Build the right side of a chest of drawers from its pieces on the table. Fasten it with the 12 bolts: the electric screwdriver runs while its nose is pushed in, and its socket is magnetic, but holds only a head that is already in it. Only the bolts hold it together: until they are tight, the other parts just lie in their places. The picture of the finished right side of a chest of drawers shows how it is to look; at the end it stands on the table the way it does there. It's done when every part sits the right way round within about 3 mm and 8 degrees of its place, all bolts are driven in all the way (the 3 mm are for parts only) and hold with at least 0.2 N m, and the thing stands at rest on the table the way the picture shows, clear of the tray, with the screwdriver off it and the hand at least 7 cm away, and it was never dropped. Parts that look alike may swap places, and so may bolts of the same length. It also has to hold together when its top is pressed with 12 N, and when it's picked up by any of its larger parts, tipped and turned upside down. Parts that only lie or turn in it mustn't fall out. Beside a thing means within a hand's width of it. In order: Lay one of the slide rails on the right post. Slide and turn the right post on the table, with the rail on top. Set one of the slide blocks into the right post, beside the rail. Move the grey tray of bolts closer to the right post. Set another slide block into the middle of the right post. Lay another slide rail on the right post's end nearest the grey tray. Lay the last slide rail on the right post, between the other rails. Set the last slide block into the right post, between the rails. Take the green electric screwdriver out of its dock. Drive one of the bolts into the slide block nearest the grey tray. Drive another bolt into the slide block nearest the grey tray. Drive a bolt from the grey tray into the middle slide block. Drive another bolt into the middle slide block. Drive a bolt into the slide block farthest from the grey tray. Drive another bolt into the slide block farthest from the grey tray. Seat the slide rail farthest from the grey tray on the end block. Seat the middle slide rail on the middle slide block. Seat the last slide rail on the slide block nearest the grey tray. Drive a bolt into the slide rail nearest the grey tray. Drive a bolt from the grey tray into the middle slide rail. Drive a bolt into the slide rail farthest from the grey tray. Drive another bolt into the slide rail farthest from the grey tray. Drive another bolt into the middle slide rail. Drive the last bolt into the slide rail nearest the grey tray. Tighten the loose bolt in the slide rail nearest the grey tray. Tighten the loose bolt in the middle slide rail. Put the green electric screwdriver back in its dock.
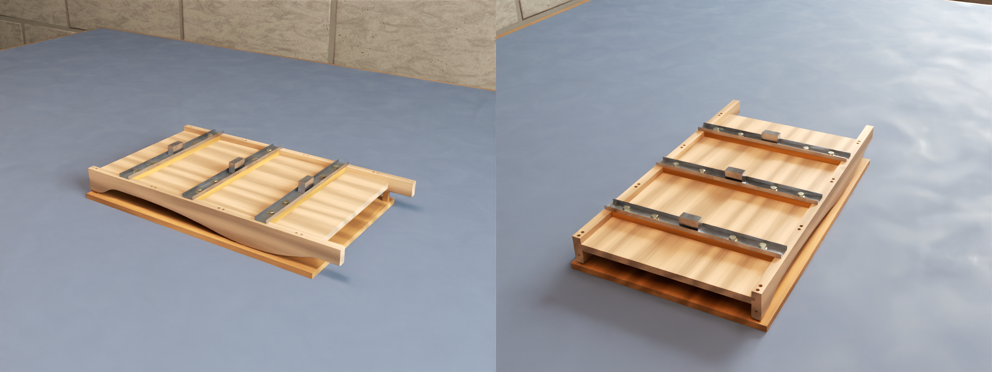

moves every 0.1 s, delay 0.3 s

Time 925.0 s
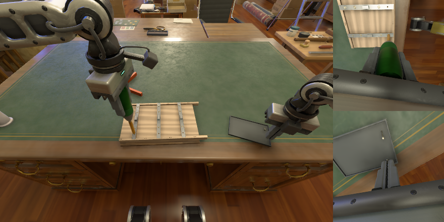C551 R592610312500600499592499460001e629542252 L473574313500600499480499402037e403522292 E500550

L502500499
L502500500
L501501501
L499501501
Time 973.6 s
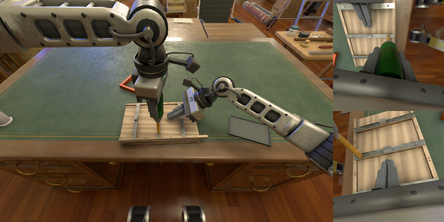C550 R503607330424565496494500600001e595575281 L494577314500600500481500402037e423521302 E500550

hold
L500504500
hold
L500504501
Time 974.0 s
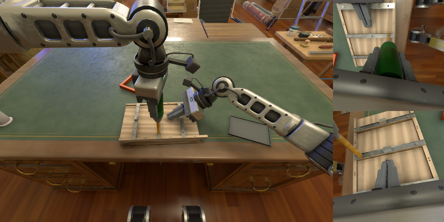C550 R503607330424565496494500600001e595575281 L494577314500600500481500402037e423521302 E500550

hold
hold
L500504500
hold
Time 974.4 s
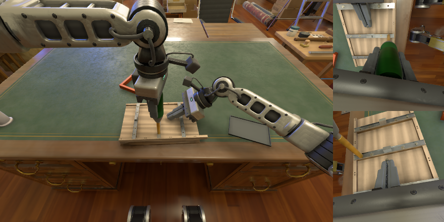C550 R503607330424565496494500600001e595575281 L494577314500600500481500402037e423521302 E500550

hold
L500504499
hold
hold
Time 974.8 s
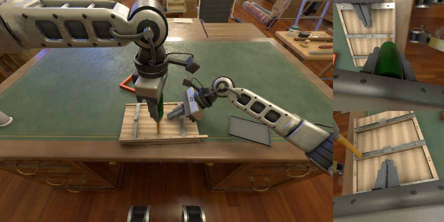C550 R503607330424565496494500600001e595575281 L494577314500600499481500402037e423521302 E500550

L500504500
hold
hold
L500504500
